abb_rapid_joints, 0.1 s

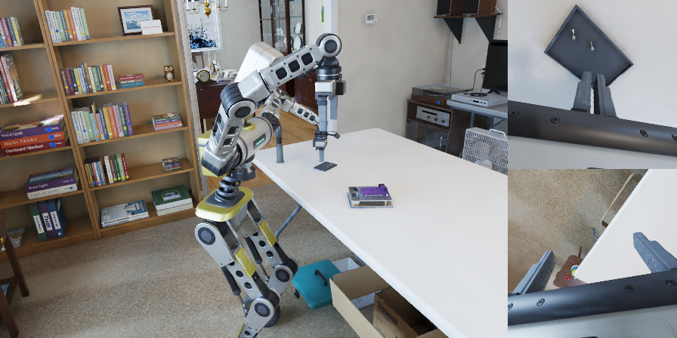R joints 149 24 -126 56 -43 115 -155, 441 -232 1277, 0 1 -100, 0 100 1, 110. L joints 51 111 -91 84 -70 55 -27, 173 656 807, 0 0 -100, 11 -99 0, 6. Torso joints 366. Base. Camera 718 -1309 1580, -41 83 -37, 91 41 -8
T_ROB_R: MoveAbsJ [148.8,23.8,-126.4,55.6,-42.7,114.7,-155.3], vmax, fine, tool0;
T_ROB_R: g_MoveTo 110.0;
T_ROB_L: MoveAbsJ [51.2,110.7,-90.8,84.0,-70.0,55.3,-26.7], vmax, fine, tool0;
T_ROB_L: g_MoveTo 6.2;
Set_torso [366.1];
Set_base [0.0,0.0,0.0];

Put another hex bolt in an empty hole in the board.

T_ROB_L: MoveAbsJ [51.1,111.6,-89.1,84.3,-70.0,57.0,-26.7], vmax, fine, tool0;
T_ROB_L: g_MoveTo 5.9;
